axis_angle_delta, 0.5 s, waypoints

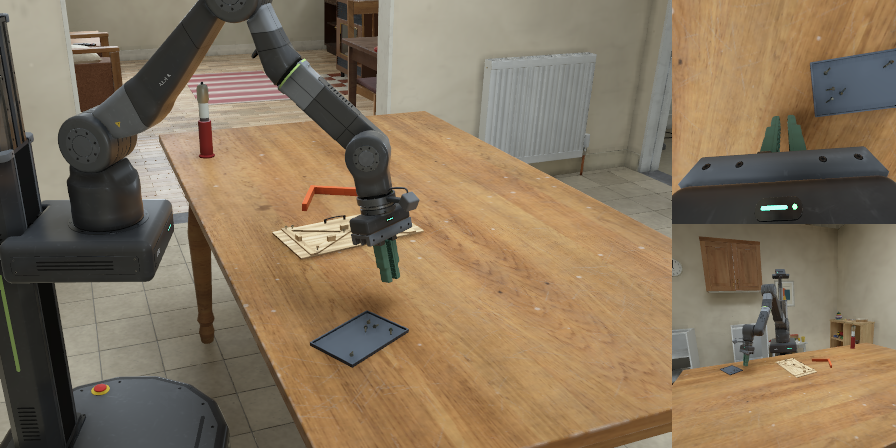R 631 -253 823, 19 -15 -97, -74 -67 -4, 10. Base. Camera 490 -1420 1420, 3 92 -39, 100 -3 0

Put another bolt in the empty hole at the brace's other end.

position: -0.5 -7.9 0.0; rotation: 0.28 0.14 -0.95 35.2
base: 0.0 0.0 0.0
